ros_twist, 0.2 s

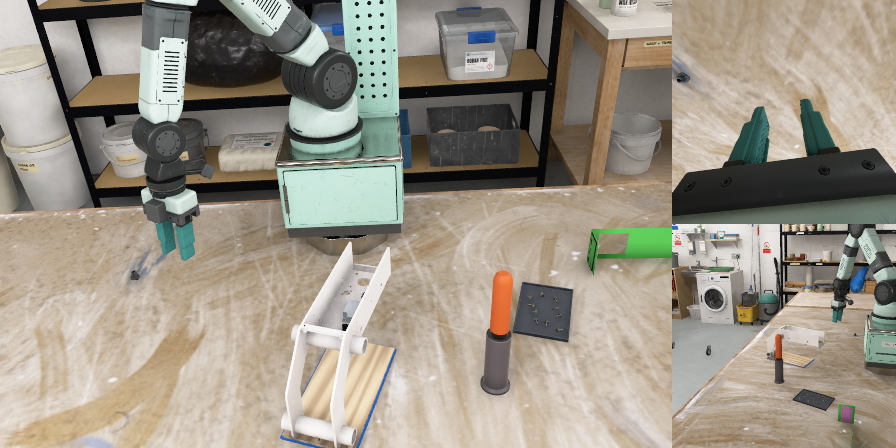R 261 -304 911, 7 -4 -100, 48 88 -1, 38. Camera 1247 88 1579, -84 -8 -54, -4 100 -8

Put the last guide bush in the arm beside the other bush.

twist: {linear: {x: -0.122, y: -0.177, z: -0.077}, angular: {x: -0.23, y: -0.32, z: -0.93}}
gripper: {position: 0.038}
